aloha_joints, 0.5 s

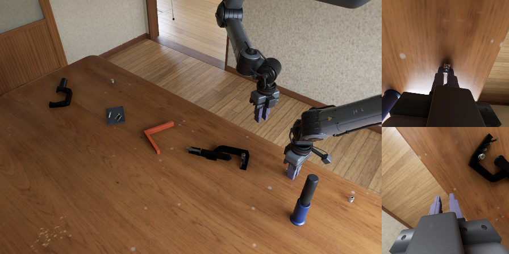R joints -12 22 -46 110 -51 -82 35, 163 -66 868, 0 1 -100, 91 -41 0, 22. L joints 46 27 -113 87 -42 -36 46, 259 133 773, 0 0 -100, -99 11 0, 13. Torso joints 778. Base. Camera 1067 336 1664, -58 -48 -66, -64 77 0
[0.800, 0.467, -1.966, 1.520, -0.737, -0.637, 0.799, 0.13, -0.212, 0.390, -0.805, 1.916, -0.898, -1.428, 0.611, 0.23, 0.778, 0.000, 0.000, 0.000]

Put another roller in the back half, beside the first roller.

[0.892, 0.528, -1.904, 1.767, -0.938, -0.729, 0.991, 0.00, -0.139, 0.608, -0.784, 1.975, -0.769, -0.832, 0.464, 0.27, 0.778, 0.000, 0.000, 0.000]
